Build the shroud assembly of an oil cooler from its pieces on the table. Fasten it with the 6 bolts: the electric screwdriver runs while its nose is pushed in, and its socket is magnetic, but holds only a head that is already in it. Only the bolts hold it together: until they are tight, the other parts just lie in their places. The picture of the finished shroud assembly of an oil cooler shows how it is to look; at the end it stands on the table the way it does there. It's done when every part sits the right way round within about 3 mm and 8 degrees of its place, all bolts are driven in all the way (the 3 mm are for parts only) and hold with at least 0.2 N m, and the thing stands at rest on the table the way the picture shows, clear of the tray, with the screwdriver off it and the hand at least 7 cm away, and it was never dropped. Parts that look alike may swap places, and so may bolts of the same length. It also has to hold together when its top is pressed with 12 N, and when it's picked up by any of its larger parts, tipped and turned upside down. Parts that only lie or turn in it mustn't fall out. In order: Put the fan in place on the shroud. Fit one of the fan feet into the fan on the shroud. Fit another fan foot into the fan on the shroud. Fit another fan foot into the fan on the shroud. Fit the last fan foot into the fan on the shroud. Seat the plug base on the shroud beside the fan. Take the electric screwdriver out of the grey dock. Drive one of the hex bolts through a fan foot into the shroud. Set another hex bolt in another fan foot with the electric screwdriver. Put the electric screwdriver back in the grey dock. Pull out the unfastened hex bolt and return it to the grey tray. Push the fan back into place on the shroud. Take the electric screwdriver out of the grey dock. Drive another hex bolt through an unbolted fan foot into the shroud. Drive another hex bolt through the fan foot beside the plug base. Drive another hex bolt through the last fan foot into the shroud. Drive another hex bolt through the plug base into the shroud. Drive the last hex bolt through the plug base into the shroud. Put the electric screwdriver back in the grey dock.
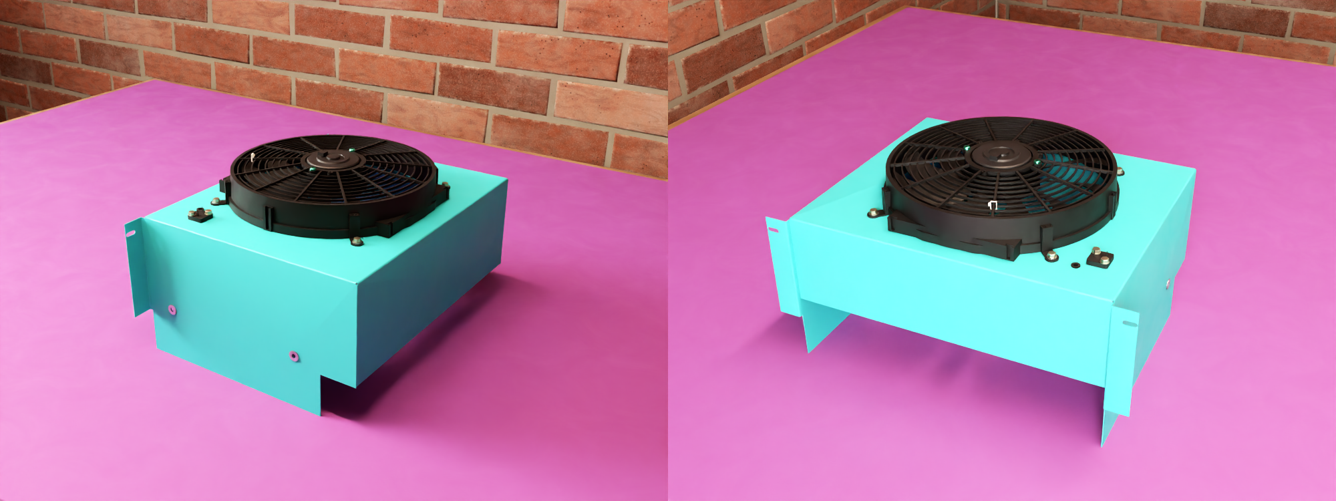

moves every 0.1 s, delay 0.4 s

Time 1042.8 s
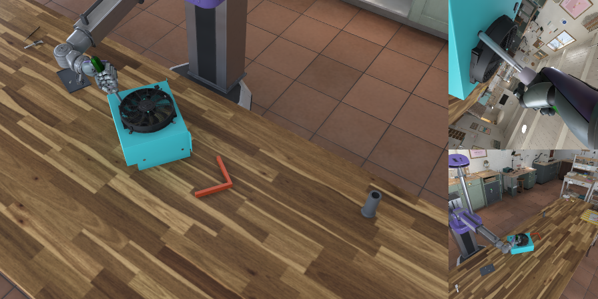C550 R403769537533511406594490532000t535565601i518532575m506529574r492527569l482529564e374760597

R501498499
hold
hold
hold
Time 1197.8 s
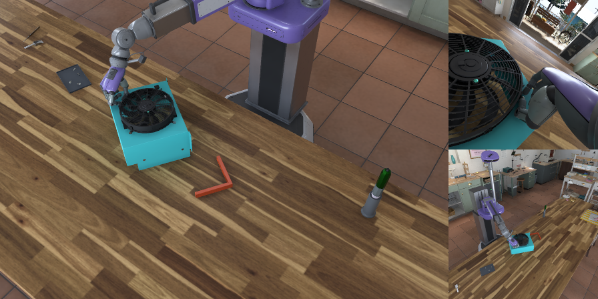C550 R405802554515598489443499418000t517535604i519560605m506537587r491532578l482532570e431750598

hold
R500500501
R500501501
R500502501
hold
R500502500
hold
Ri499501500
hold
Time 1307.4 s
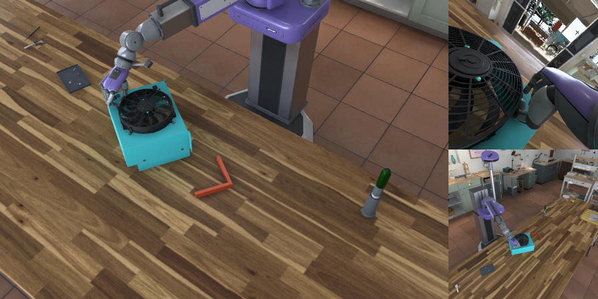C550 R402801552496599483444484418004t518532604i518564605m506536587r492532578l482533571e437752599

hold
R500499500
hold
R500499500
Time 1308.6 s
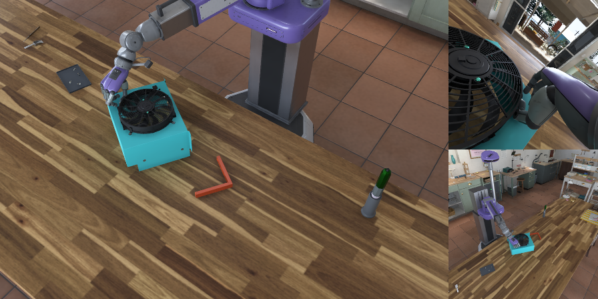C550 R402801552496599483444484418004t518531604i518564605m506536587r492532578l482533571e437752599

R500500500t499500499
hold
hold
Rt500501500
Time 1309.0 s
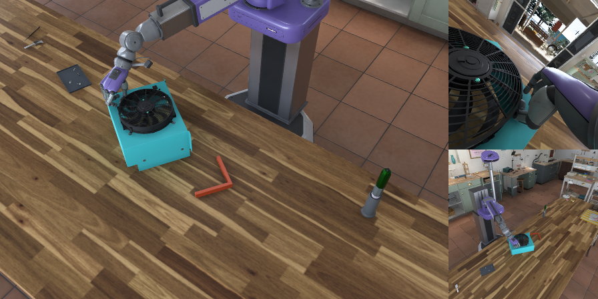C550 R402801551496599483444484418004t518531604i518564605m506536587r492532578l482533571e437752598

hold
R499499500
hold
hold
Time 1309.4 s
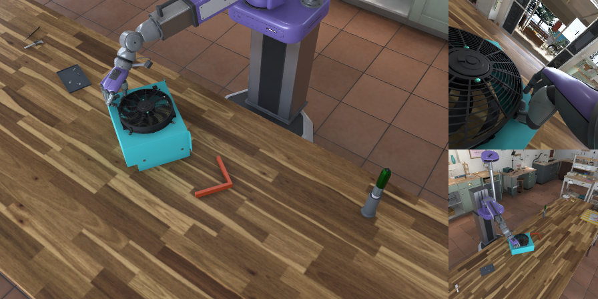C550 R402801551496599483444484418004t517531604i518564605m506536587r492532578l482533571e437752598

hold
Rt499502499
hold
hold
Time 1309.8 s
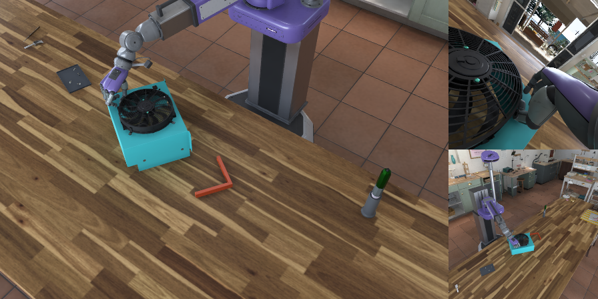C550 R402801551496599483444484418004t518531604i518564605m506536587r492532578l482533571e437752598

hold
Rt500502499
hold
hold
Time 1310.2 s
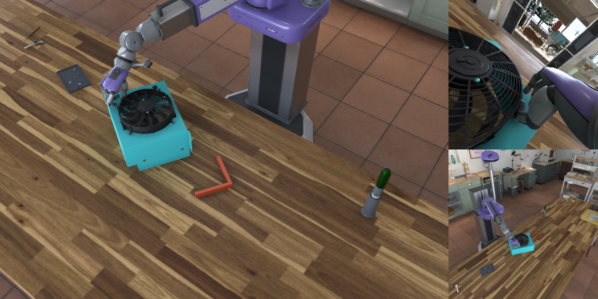C550 R402801551496599483444484418004t517531604i518564605m506536587r492532578l482533571e437752598

Rt500503499
hold
hold
hold
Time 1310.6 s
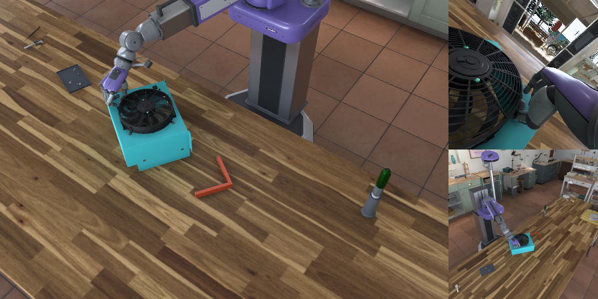C550 R402801551496599483444484418004t518531604i518564605m506536587r492532578l482533571e437752598

hold
hold
hold
hold
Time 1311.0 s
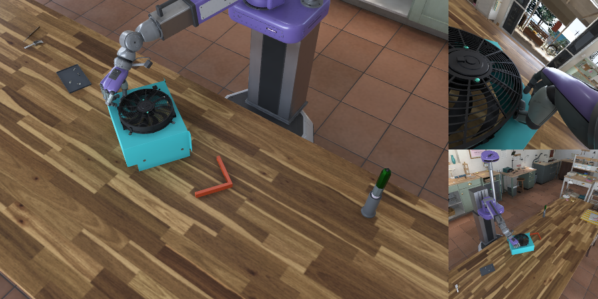C550 R402801551496599483444484418004t518531604i518564605m506536587r492532578l482533571e437752598

Rt500504499
hold
hold
R499500499
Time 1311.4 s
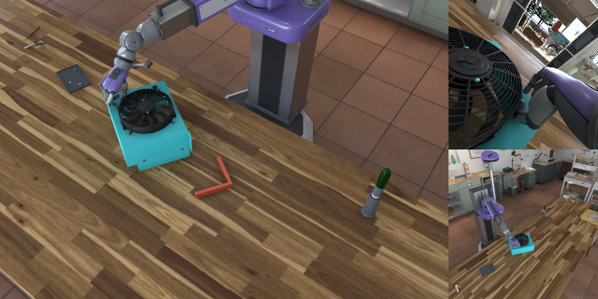C550 R402801551496599483444484418004t518531604i518564605m506536587r492532578l482533571e437752598

hold
Rt500504498
hold
hold
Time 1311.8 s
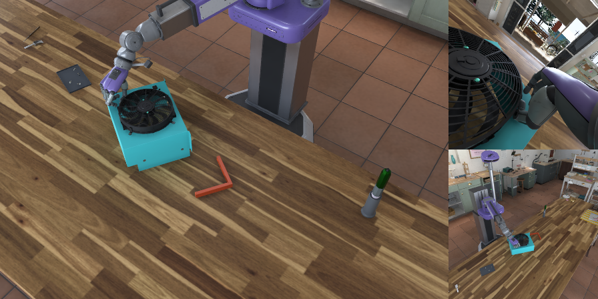C550 R402800551496599483444484418004t518531604i518564605m506536587r492532578l482533571e437752598

Rt500505498
hold
hold
hold
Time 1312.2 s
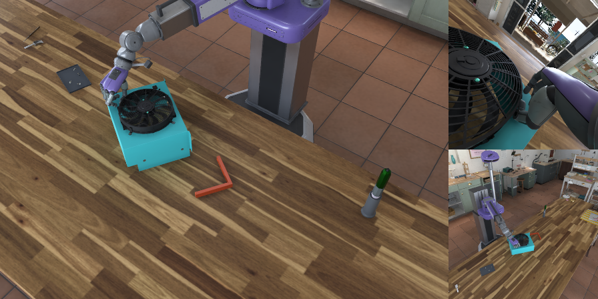C550 R402801551496599483444484418004t518531604i518564605m506536587r492532578l482533571e437752598

hold
hold
hold
hold
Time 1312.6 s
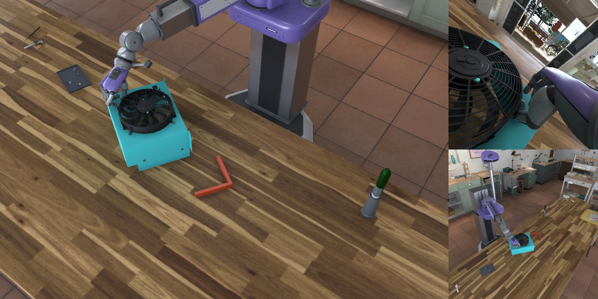C550 R402801551496599483444484418004t518531604i518564605m506536587r492532578l482533571e437752598

Rt500505498
hold
R499499499499500501500
R499499500497500502500t500506498
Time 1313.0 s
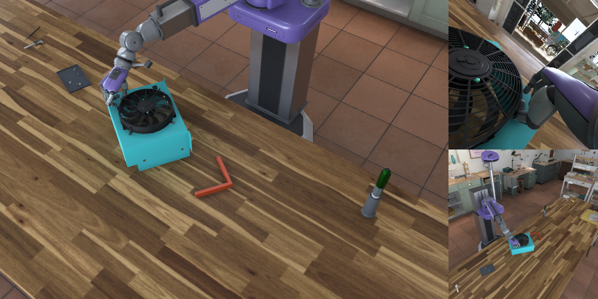C550 R402801551496599483444484418004t518531604i518564605m506536587r492532578l482533571e437752598

hold
hold
R499499499
hold
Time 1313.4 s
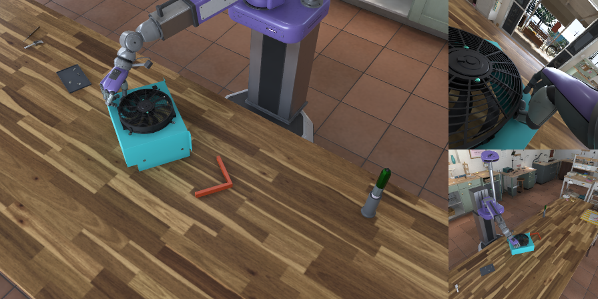C550 R402800551495598481445482419004t517531604i518564605m506536587r492532578l482533571e438753599

hold
hold
R499499500499500501500
R500499500498500502500
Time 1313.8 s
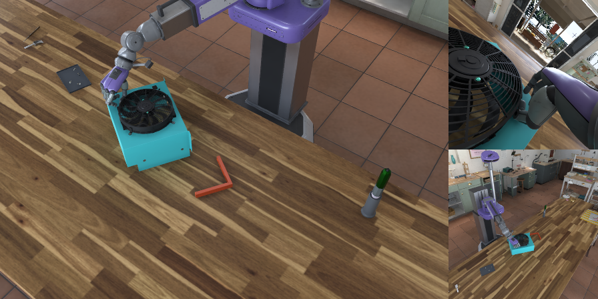C550 R402800551495598481445481419004t517531604i518564605m506536587r492532578l482533571e438753599

R500498500497500502500
Rt500505497
hold
hold
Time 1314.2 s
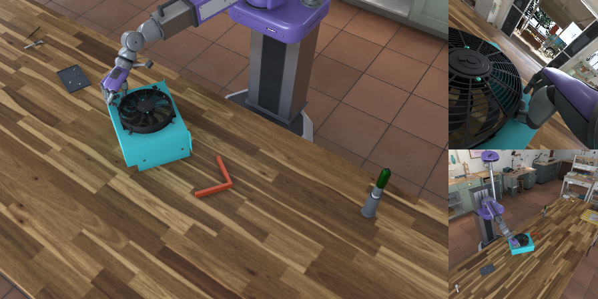C550 R402800551493598480445479419004t517532604i518564605m506536587r492532578l482533571e438754600

hold
hold
Rt500505496
R499499500498500501500
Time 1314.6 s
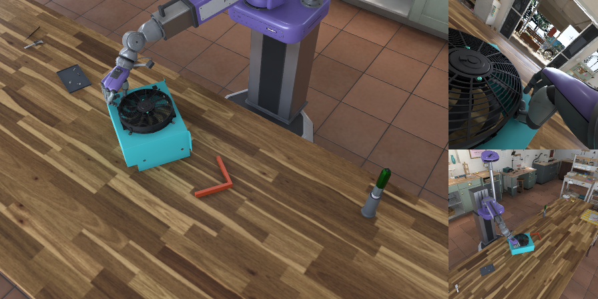C550 R402800551492597478445478419004t517531605i518564605m506536587r492532578l482533571e439754601

R499498500496500502500
hold
hold
Rt500506495
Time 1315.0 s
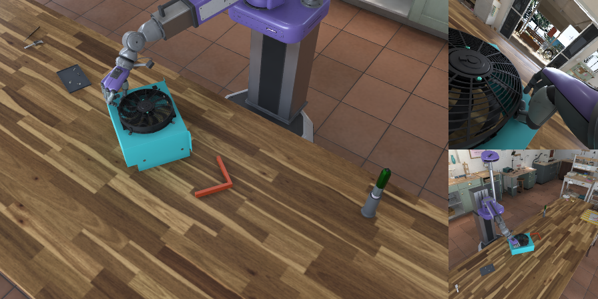C550 R402800551492597477445477419004t517531605i518564605m506536587r492532578l482533571e439754601

hold
Rt500506494
hold
R499499500498500502500
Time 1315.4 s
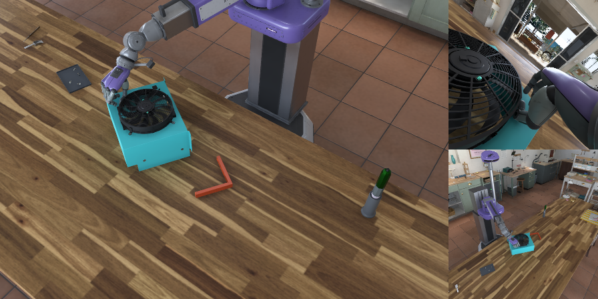C550 R402800551491597476446475420004t517531605i518564605m506536587r492532578l482533571e439755601

R500498500496500503500
hold
R499499500t500506493
hold
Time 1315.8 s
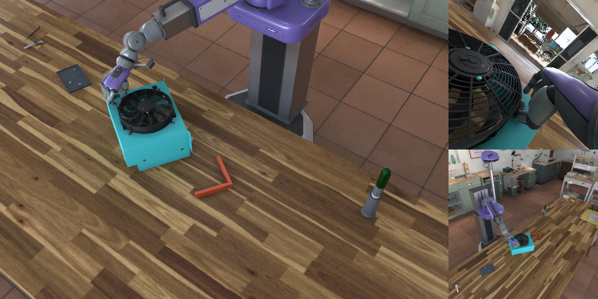C550 R402800551490596475446474420004t518531605i518564605m506536587r492532578l482533571e439755602

hold
hold
Rt500507492
R500499500497501502500
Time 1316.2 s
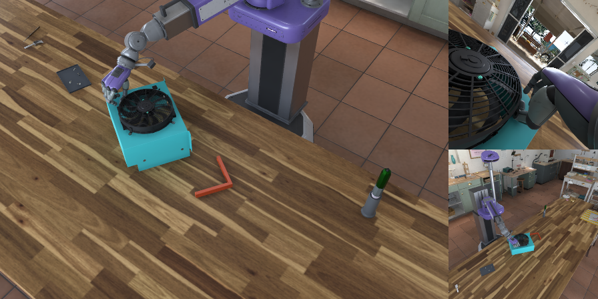C550 R402800551489596473446472420004t518531606i518564605m506536587r492532578l482533571e440755602

R500499500496501503500
R499499500496500502500t500507491
Rt500507490
hold
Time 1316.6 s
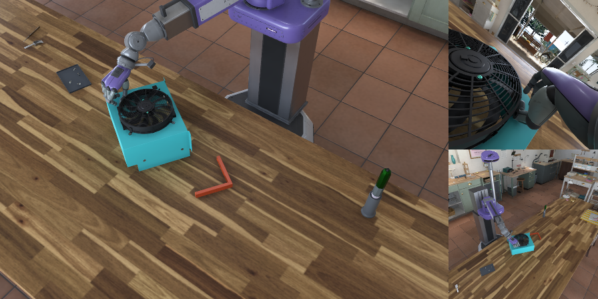C550 R402799551488596473446471421004t518531606i518564605m506536587r492532578l482533571e440756603

hold
Rt499507489
hold
Rt499507488
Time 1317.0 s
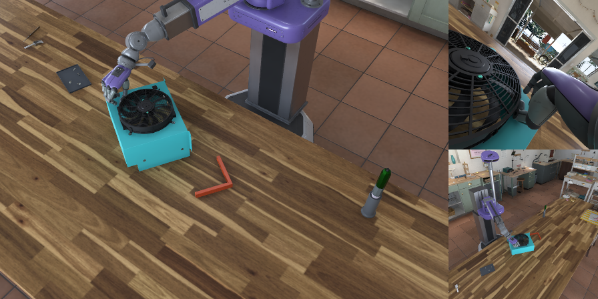C550 R402799551488595471447469421005t518531606i518564605m506536587r492532578l482533571e440756603

hold
hold
hold
hold
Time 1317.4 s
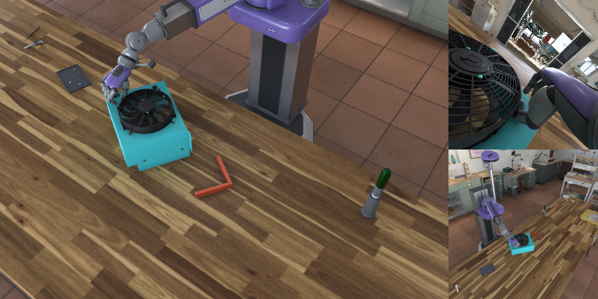C550 R402799551488595471447469421004t518531606i518564605m506536587r492532578l482533571e440756603

hold
hold
hold
hold
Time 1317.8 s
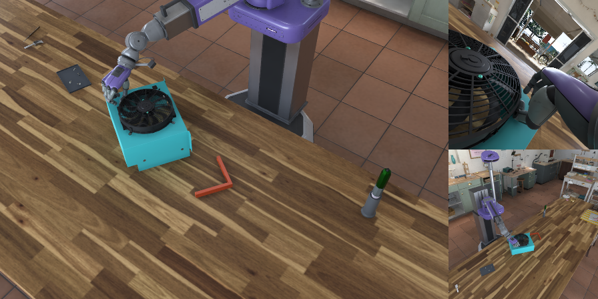C550 R402799551488595472447470421004t518531606i518564605m506536587r492532578l482533571e440756603

hold
Rt498507488
hold
hold
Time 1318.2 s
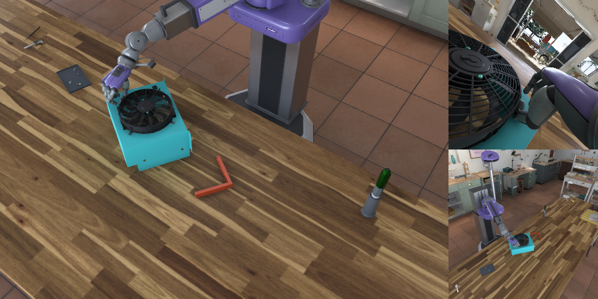C550 R402799551488595472447470421004t518531606i518564605m506536587r492532578l482533571e440756603

hold
R499499499
hold
hold
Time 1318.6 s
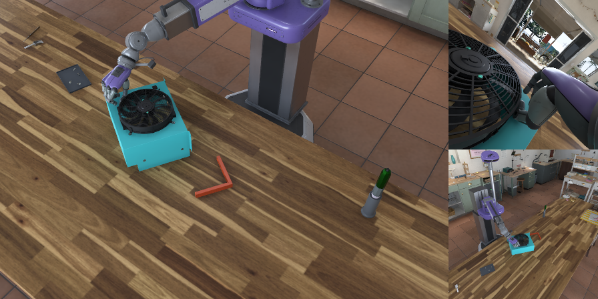C550 R402799551488595472447470421004t518531606i518564605m506536587r492532578l482533571e440756603

hold
hold
hold
hold
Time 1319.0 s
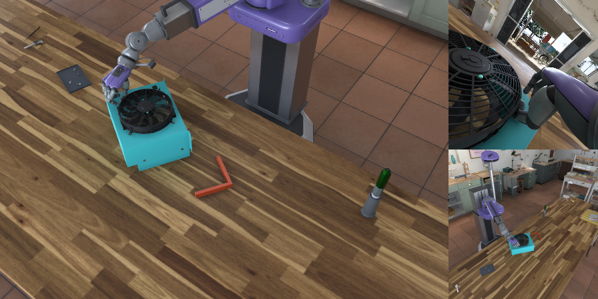C550 R402799551488595471447470421004t518531606i518564605m506536587r492532578l482533571e440756603

hold
hold
hold
hold
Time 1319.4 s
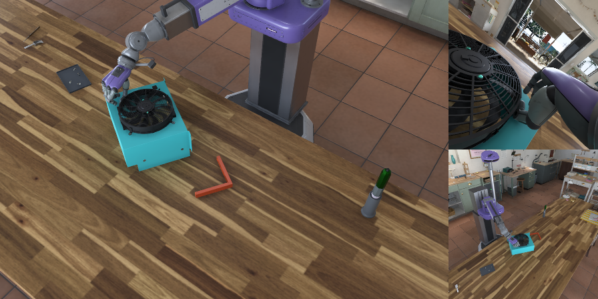C550 R402799551488595471447470421004t518531606i518564605m506536587r492532578l482533571e440756603

hold
hold
hold
Rt499507489
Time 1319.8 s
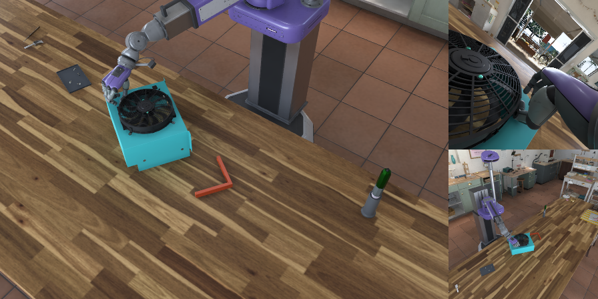C550 R402799551488595471447470421004t518531606i518564605m506536587r492532578l482533571e440756603

hold
R499499499496501502500
R499498499495501503500
R499498499495500503500
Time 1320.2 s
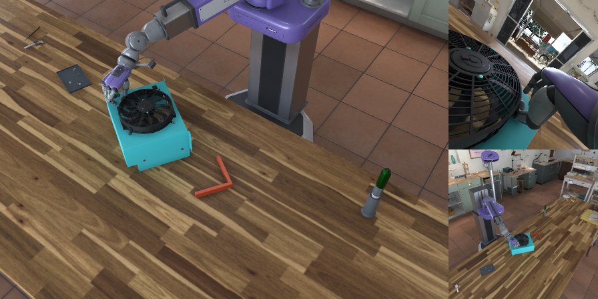C550 R402799551488595471447470421004t518531606i518564605m506536587r492532578l482533571e440756603

R499499499
hold
hold
hold
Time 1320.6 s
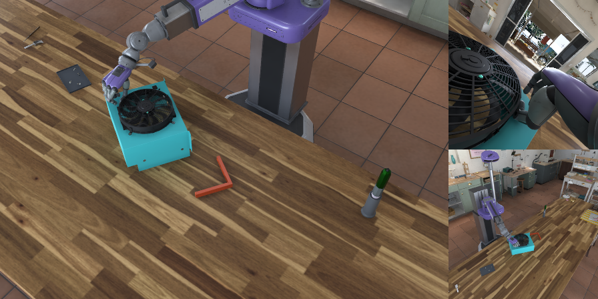C550 R402799551486594469447467422004t518531607i518564605m506536587r492532578l482533571e441757604

hold
R499499499497501502500
R500499499496501503500
R500498500494501503500
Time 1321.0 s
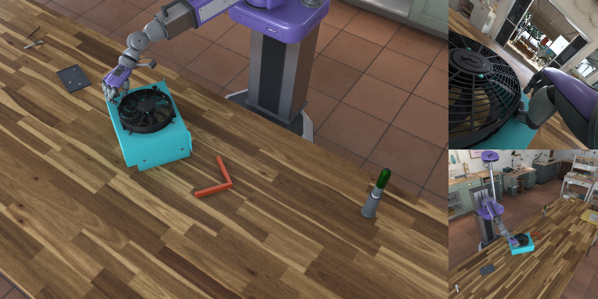C550 R402799551486594469447466422004t518531607i518564605m506536587r492532578l482533571e441757604

hold
hold
R499499499497500502500
hold
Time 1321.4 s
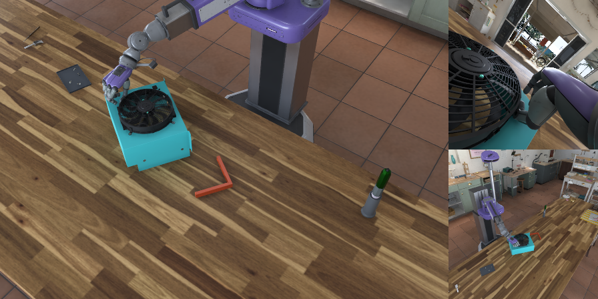C550 R402799551485593467448464423004t518531607i518564605m506536587r492532578l482533571e442758605

hold
hold
hold
R500499499496500502500
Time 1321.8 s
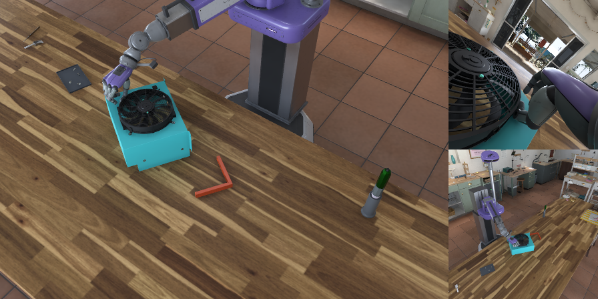C550 R402799551484593466448463423005t518531607i518564605m506536587r492532578l482533571e442758605

R500498500494500503500
hold
hold
hold
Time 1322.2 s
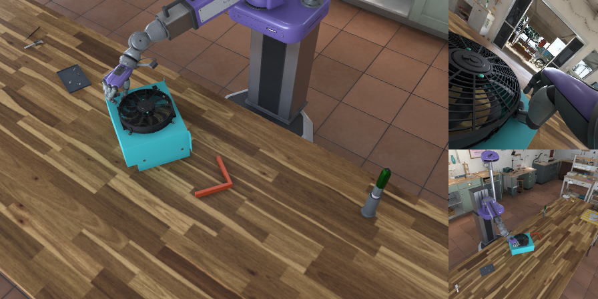C550 R402799551484593466448463423005t518531607i518564605m506536587r492532578l482533571e442758605

R500499499
hold
hold
R500498499495500503500
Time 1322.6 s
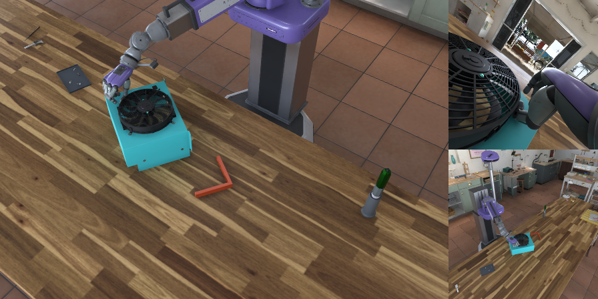C550 R402798551483592464448461424005t519530608i518564605m506536587r492532578l482533571e443759606

R500498499494500504500
Rt498508487
hold
R500499499496500502500t498509487
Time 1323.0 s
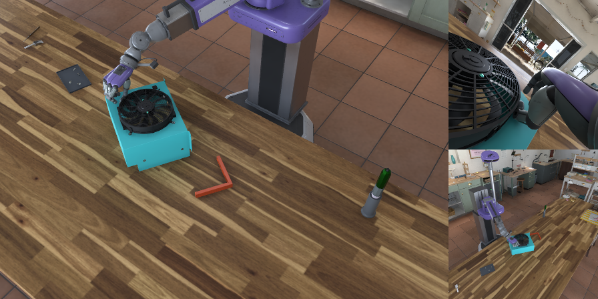C550 R402798551482591463449460424005t518530608i518564605m506536587r492532578l482533571e443759606

hold
hold
hold
hold
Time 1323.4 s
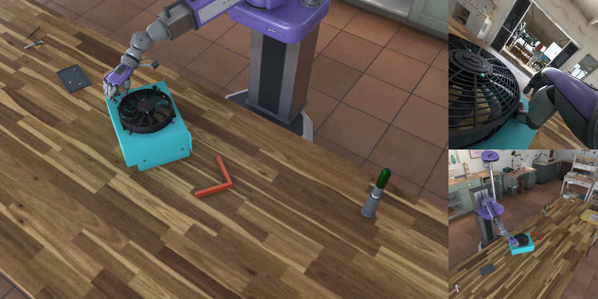C550 R402798551481590462449458425006t518530609i518564605m506536587r492532578l482533571e443759607

Rt499509486
hold
hold
Rt499510486
hold
